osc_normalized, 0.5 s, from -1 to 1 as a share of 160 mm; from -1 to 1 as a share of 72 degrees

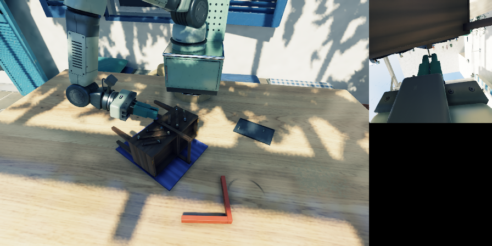R 391 -93 154, -1 97 -26, -100 -1 1, 6. Camera 816 61 502, -74 -9 -66, -14 99 1

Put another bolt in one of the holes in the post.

[-0.007, 0.003, -0.037, 0.006, -0.003, -0.007, 1.00]
